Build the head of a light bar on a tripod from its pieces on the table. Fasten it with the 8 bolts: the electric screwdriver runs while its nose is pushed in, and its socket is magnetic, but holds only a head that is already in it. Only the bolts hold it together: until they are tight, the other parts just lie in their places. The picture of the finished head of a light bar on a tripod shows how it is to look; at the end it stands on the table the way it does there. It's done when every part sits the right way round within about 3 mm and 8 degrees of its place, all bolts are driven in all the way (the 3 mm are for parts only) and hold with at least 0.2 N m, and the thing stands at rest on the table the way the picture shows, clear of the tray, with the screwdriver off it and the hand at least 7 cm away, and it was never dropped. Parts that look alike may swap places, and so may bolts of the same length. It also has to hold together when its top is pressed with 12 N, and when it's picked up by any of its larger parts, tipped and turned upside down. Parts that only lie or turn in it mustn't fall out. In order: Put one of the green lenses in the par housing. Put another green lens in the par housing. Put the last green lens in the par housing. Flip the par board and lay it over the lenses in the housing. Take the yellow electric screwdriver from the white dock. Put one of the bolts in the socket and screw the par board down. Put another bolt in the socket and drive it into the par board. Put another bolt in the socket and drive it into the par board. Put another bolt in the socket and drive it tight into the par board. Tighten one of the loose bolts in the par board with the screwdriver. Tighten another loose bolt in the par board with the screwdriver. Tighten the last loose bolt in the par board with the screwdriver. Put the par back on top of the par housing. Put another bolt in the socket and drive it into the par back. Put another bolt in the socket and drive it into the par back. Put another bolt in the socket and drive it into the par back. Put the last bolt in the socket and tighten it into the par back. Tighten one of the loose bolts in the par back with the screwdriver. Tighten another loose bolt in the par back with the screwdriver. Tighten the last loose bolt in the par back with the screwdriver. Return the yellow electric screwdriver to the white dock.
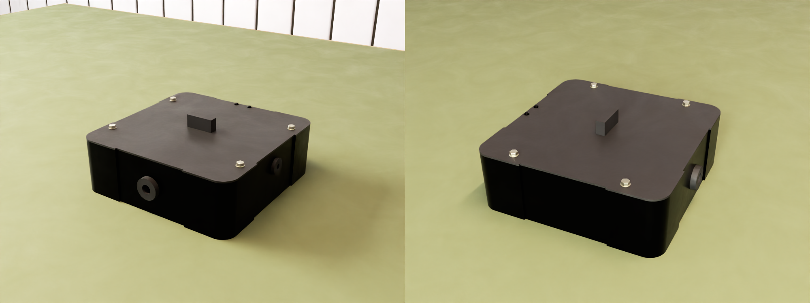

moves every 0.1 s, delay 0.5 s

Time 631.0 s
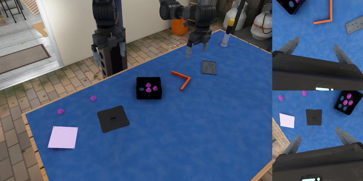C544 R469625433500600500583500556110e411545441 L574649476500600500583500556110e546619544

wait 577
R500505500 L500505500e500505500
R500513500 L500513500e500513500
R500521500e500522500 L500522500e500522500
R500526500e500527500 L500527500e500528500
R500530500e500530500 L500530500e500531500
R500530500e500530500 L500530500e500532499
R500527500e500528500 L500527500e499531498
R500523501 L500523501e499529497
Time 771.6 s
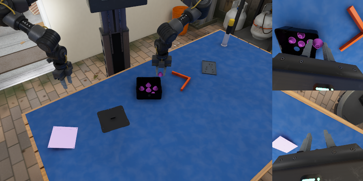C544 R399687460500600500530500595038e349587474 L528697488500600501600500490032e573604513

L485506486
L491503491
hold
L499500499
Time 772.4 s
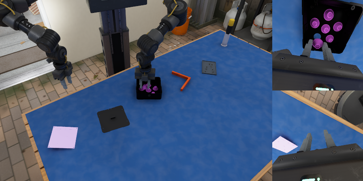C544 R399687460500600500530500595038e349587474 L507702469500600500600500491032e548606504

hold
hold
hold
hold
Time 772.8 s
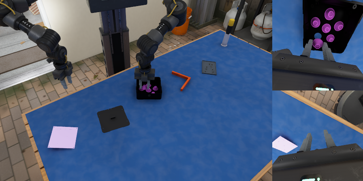C544 R399687460500600500530500595038e349587474 L507702468499600500600500491032e548606504

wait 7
L501501500
L500506500497500500500
L500513499494500500500
L500520498490501501500
L501524498487501501500
L501522499489500501500
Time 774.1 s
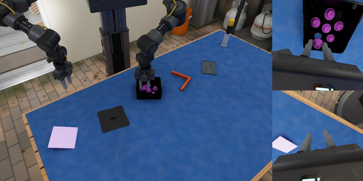C544 R399687460500600500530500595038e349587474 L507702468500600500600500491032e548606504

L500517500
L500511499498500500500
L499508500499500500500
L500504501
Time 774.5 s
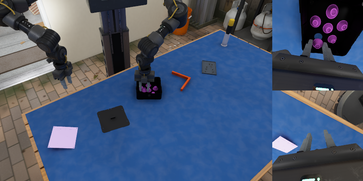C544 R399687460500600500530500595038e349587474 L507709468499599488599500490032e551611507

L501502502
L501501503
L501501504501500500500
L500501502504500500500
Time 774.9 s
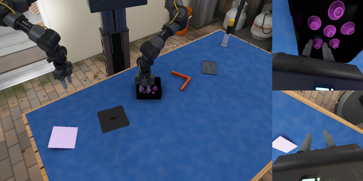C544 R399687460500600500530500595038e349587474 L507715467499598482600500490032e552615509

L500501501507500499500
L500502501509500499500
L501502501510500499500
L501502501509500499500
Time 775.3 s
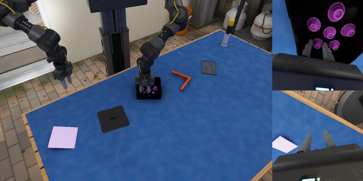C544 R399687460500600500530500595038e349587474 L507715469498598483600500490032e553616510

L501502501506500499500
hold
hold
hold
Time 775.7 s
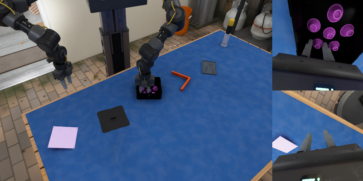C544 R399687460500600500530500595038e349587474 L507716469499600495600500490032e546615508

hold
hold
L501501501500500500515
L501501501500500500506
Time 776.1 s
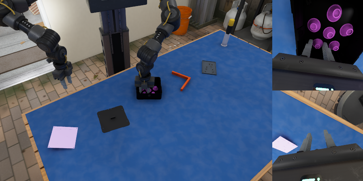C544 R399687460500600500530500595038e349587474 L507716469500600500600500490032e542615507

hold
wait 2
L500501500
hold
hold
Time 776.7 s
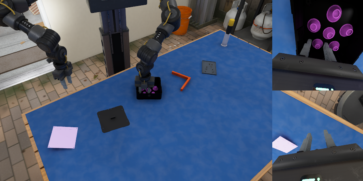C544 R399687460500600500530500595038e349587474 L507716469500600500600500490038e542615507

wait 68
R500500499
R500501496497499500500 L500498500
R501502490494498500500 L500494499
R501504483489496499500 L501486499
R501506474484495499500 L502478501e512485495
R500509466479493499500 L506471504
R500511460475492500500 L512468509
R500509457472492501500 L520470514
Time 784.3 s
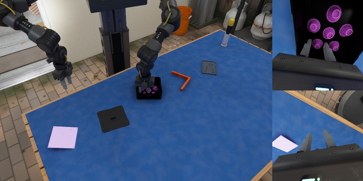C544 R399687458500600496529504596038e349587474 L507715469500600500600500490038e542615507

R500507456471492502504 L527474520501501500500
R499508457471492502500 L533481525501502500500
R499508460473493502512e496528514 L536488526e543490515
R499509462473494503500e503537512 L539492528501501500500
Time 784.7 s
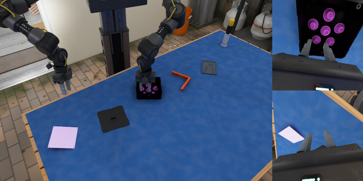C544 R400691445502595469520530593038e346591477 L510704471500600500600500490038e551608506

R498510462473495504508 L541493529501501500500
R497511465475495505500 L543493530500502500500
R499509470478496504503 L544494531
R500507479483497503500 L544494532501501500500
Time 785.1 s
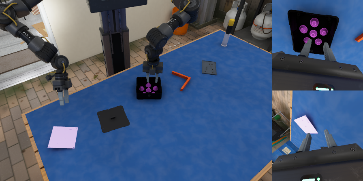C544 R400695427505577436508564577053e344600482 L522696480500600500599500488038e568603510

R499505487488498502500 L544494533501501500500e539490535
R499502493e508513503 L543494532500502500500
R500501498497500500500 L544495531500502500500
L545495530
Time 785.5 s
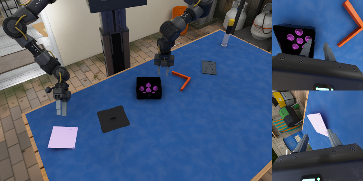C544 R399700411506549413499587549064e351615482 L542693494500600500599500486038e587600521

L547494530501501500500
L545495530501502500500e527487545
R500500500 L544495531
L538495527500501500500
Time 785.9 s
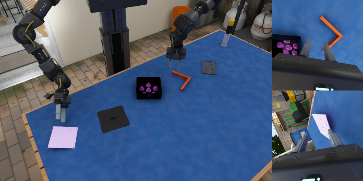C544 R399701409507542410497591542064e355621483 L558690505500600500599500484038e603596537

L531496523500501500500
L522497515
L515499510
L508499505
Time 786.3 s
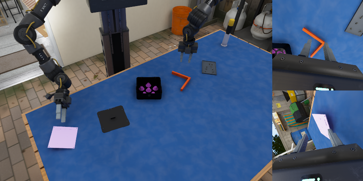C544 R399701409507542409497591542064e356621483 L577688517500600500598500482038e614592556

hold
hold
hold
hold
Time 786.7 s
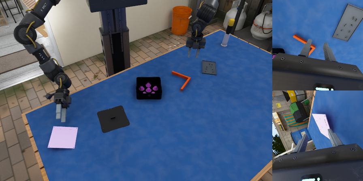C544 R399701409507542409497591542064e356621483 L587687525500600500598500481038e619589568

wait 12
R500502499
R500505498
R500509496
R499512496
R499511496
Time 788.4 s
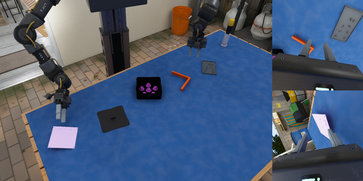C544 R399701409507542409497591542064e356621483 L588687525500600500598500481038e619589568

R500508497
R500505496 L500500500
R500503496
R500501494
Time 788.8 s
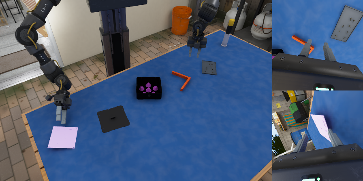C544 R399705407507542409497591542064e358623484 L588687525500600500598500481038e619589568

R501501492501500500500
R501500490
R501500490
R501499491
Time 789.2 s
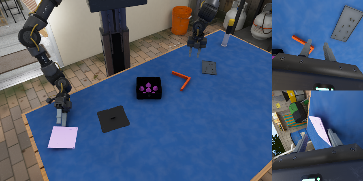C544 R399707406507542409497591542064e360625484 L588687525500600500598500481038e619589568

R501500491
R500500492
R501499494
hold
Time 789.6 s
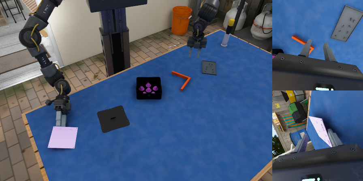C544 R399707402507543410497590542064e361625483 L588687525500600500598500481038e619589568

hold
R500500500500500500460
R500500500500500500460
R500500500500500500460
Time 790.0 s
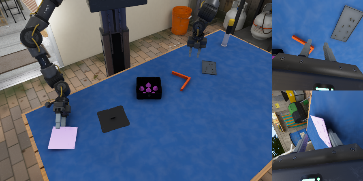C544 R399707399507543410497591542064e363625482 L588687525500600500598500481038e619589568

R500500500500500500460
R500500500500500500460
R500500500500500500467
hold
hold
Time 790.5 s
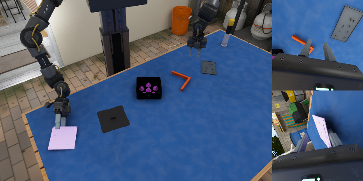C544 R399707399507543410497590542054e363625482 L588687525500600500598500481038e619589568

hold
hold
hold
hold
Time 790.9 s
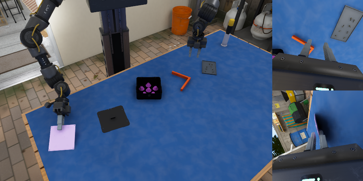C544 R399707398506542410497591542002e363625482 L588687525500600500598500481038e619589568

hold
hold
hold
hold
L500500500
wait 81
R500499501
R500497501
R500493501 L498499499499501500500
R502487501500500498500 L495498497499504501500
R506482504500500495500e489487496 L490496493497508502503
R513478508501500491500 L482493487495513503500e499497493
